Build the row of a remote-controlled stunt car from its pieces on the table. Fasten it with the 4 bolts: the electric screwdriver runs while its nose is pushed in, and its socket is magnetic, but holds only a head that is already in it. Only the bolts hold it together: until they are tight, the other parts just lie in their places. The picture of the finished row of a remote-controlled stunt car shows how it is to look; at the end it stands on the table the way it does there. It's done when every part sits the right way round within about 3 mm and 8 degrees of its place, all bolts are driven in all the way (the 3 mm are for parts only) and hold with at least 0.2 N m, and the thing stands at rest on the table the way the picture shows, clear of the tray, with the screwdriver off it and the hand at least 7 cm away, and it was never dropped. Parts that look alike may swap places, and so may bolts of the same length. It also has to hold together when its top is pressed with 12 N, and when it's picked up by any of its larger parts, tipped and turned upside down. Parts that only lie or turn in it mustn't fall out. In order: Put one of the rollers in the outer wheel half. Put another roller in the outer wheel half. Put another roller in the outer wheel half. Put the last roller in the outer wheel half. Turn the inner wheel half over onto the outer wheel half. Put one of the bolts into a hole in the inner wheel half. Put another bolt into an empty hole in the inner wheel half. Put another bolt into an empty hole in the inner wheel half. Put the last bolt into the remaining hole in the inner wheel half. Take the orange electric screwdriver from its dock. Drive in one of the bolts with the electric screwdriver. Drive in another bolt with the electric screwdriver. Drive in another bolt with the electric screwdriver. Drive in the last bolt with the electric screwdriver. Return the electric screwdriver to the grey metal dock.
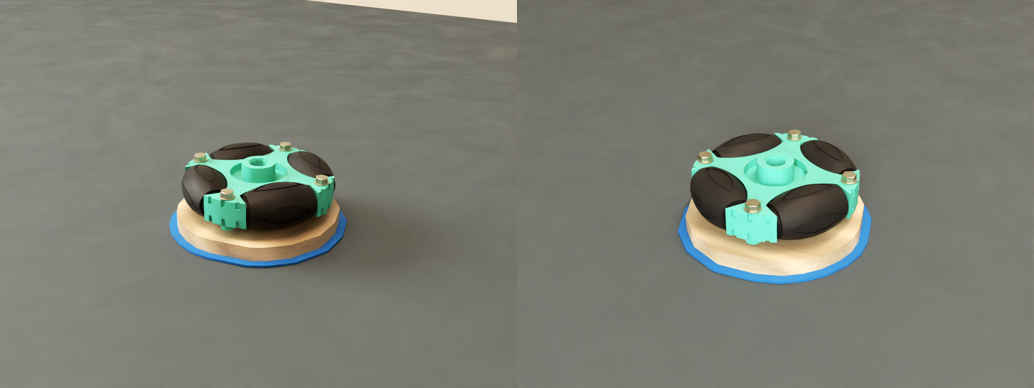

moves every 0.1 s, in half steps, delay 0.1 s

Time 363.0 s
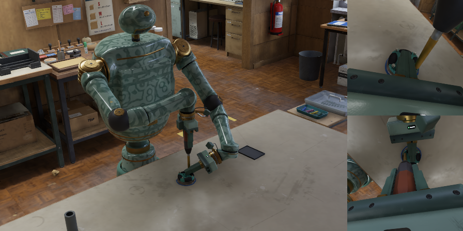C525 R506721652500600500538500408031e440674622 L501750644410533473472502596000e539705725

R499508502
R500508500
R500508500
R499510502
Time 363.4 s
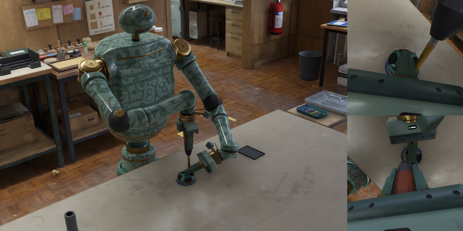C525 R506723652500600500539500408031e440675622 L501750644410533473472502596000e539705725

R499508502
hold
R500506500
R500508500
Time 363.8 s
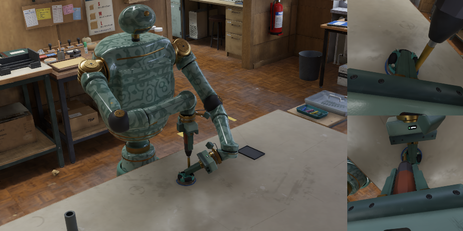C525 R506724653500600499539499408031e440676623 L501750644410533473472502596000e539705725

hold
R499506502500500500500 L502502501
R499506502
R497508501 L500504500
